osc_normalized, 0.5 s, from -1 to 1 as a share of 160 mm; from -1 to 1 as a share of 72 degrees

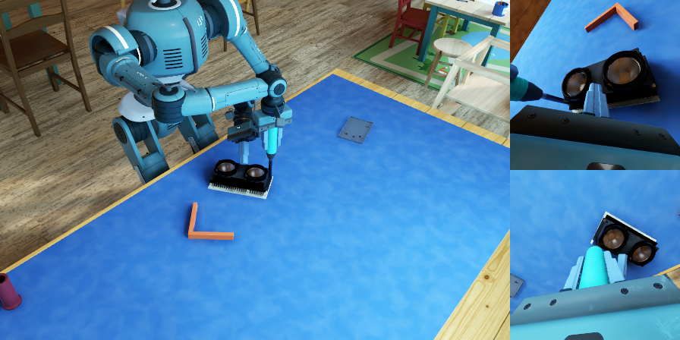R 475 18 161, 1 0 -100, -36 -93 -1, 34. L 395 -22 69, 57 -57 -59, -79 -20 -57, 0. Base. Camera 1230 -883 1056, -51 56 -65, 73 68 2

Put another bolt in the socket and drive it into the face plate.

[0.001, -0.002, -0.003, 0.000, 0.000, 0.000, 1.00, 0.000, 0.000, 0.000, 0.000, 0.000, 0.000, 1.00, 0.000, 0.000, 0.000]
